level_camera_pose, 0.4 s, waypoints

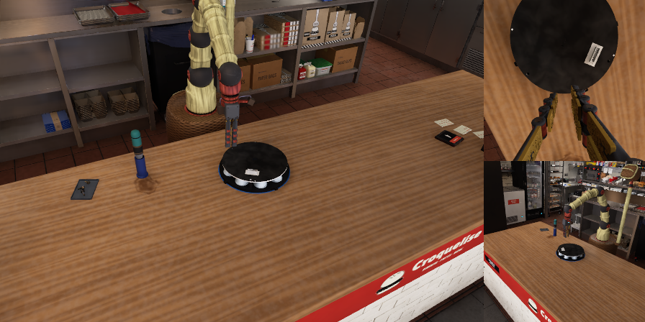R -20 822 1209, 1 100 0, 25 0 -97, 25. Base. Camera 988, 2 61 79, 100 -3 0
R495706552501600500525500403025 B500500500

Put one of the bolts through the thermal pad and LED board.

R467702545500600500563500423020
